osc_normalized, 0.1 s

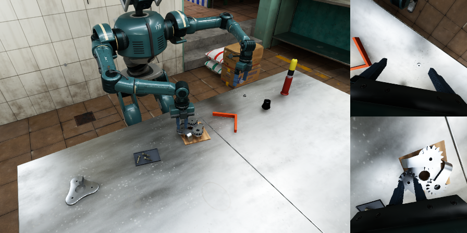R 501 -23 62, -1 0 -100, 34 94 0, 25. L 380 443 113, 3 -13 -99, -34 93 -13, 110. Base. Camera 1256 -461 806, -70 37 -62, 49 87 -3

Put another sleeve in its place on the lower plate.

[0.000, 0.000, 0.000, 0.000, 0.000, 0.000, 0.54, 0.008, 0.022, -0.007, 0.030, 0.003, -0.012, -1.00, 0.000, 0.000, 0.000]
